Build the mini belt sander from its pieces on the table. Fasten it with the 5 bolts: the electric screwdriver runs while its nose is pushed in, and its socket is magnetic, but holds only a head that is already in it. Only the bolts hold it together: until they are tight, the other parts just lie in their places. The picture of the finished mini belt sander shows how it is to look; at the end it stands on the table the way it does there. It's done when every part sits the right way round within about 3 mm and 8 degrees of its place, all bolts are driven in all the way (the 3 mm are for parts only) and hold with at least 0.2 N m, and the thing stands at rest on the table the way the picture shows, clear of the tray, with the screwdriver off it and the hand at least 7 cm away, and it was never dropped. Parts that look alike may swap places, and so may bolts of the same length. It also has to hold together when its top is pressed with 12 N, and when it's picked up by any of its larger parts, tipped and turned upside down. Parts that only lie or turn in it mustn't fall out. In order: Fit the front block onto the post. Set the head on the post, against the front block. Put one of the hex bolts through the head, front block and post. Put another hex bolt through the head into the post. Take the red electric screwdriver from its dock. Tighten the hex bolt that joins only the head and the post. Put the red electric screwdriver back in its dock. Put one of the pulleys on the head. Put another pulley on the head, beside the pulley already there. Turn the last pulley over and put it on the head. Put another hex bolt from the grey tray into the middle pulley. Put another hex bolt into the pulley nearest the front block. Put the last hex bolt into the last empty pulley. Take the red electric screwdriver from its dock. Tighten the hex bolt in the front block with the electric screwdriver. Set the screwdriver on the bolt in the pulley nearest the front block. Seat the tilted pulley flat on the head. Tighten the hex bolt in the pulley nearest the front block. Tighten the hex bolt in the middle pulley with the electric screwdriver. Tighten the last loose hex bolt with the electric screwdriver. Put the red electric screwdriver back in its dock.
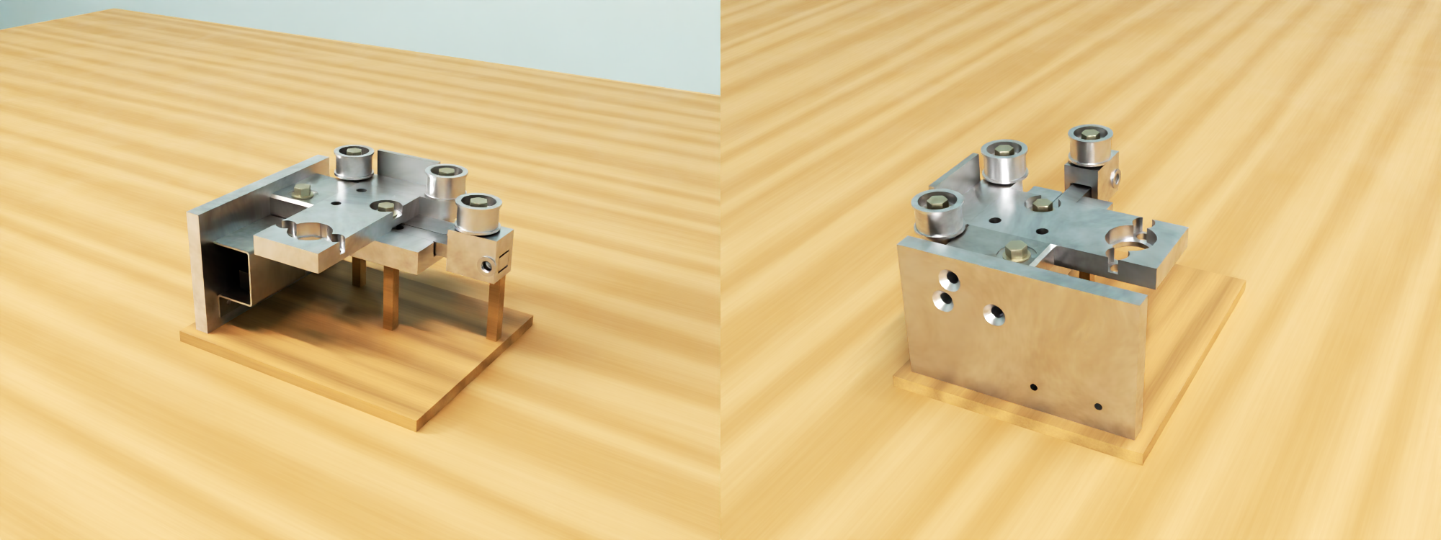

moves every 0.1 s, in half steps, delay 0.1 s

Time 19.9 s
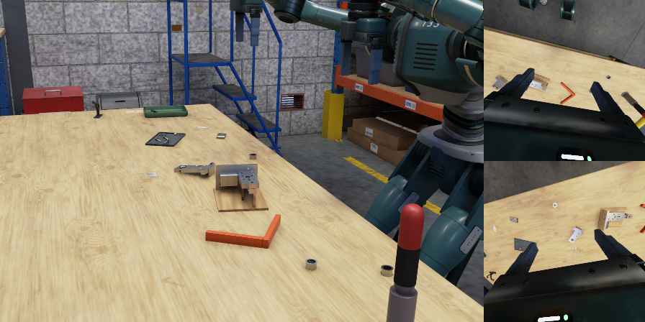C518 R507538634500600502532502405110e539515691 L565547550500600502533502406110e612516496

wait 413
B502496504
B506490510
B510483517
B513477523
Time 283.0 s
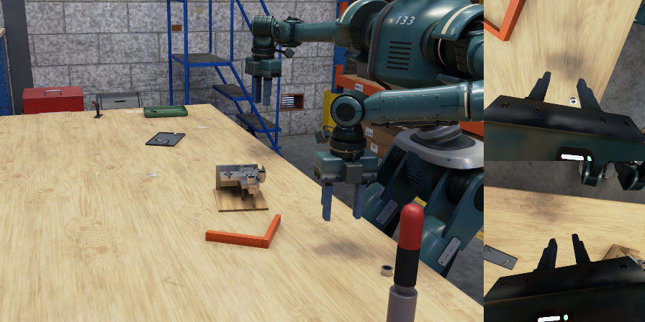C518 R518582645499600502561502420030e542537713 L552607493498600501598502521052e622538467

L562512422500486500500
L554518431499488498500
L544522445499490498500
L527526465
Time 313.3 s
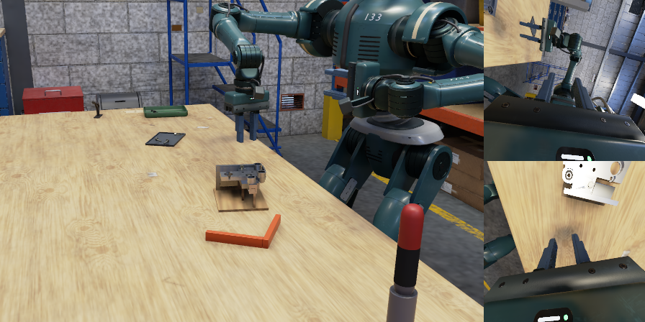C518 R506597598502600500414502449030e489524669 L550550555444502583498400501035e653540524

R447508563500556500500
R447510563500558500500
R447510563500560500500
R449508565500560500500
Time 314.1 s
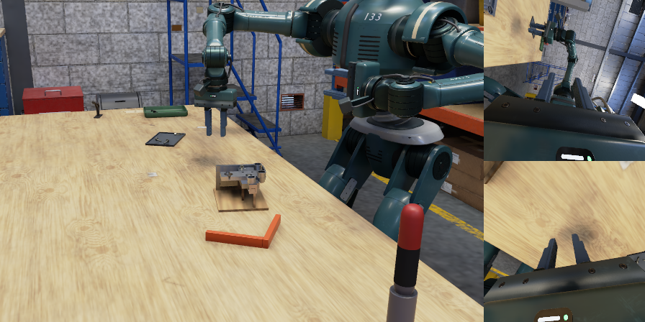C518 R482601625502600499407502536030e486524700 L550550555444502583498400501035e653539524

R449512565500560500500
R449512565500560500500
R447512563500558500500
R447512563500558500500
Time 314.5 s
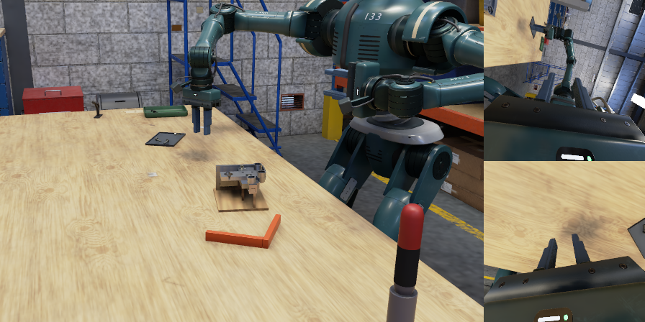C518 R470604639501600498430503572030e488526711 L550550555444502583498400501035e652539524

R449512565500560500500
R450512567503560500500
R448510568503558500500
R448508568500558500500
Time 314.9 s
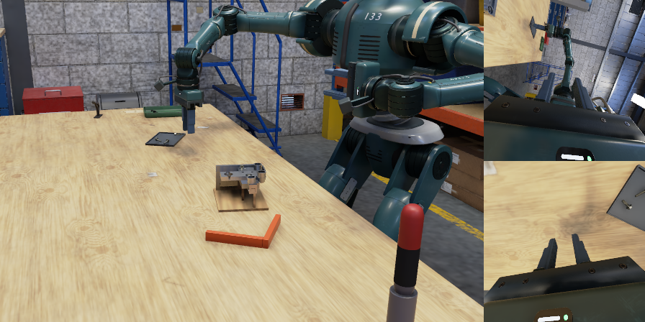C518 R459606653501600498466502594030e490528720 L550550555444502583498400501035e652539524

R447508566500560500500e512500531
R447510566500560500500
R446508565501558502500
R447510566501558502500
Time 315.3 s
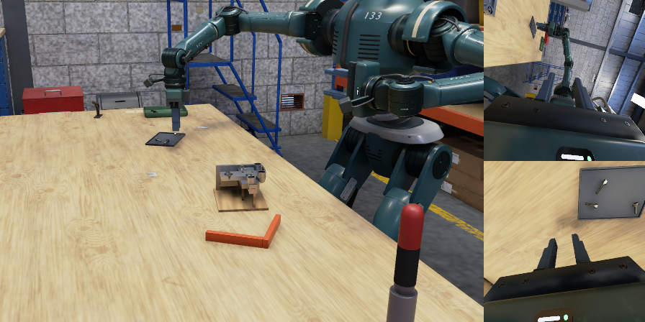C518 R449608666500600498504502600030e492528724 L550550555444502583498400501035e652539524

R447508563500558500500
R445510563500560500500
R446510562500560500500
R451516561501554502500
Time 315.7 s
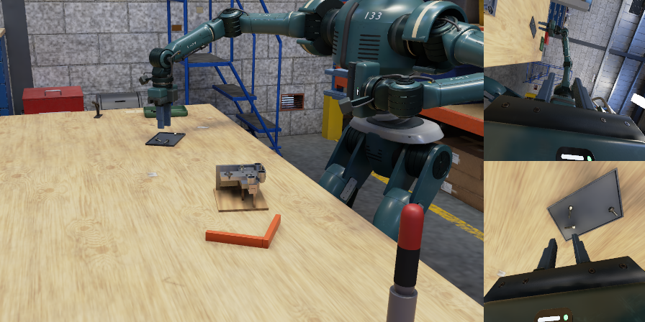C518 R436610682499600498550502587030e493531727 L550550555444502583498400501035e652539524

R461524551501544502500
R473530535501530502500
R486528518500516500500
R495520506
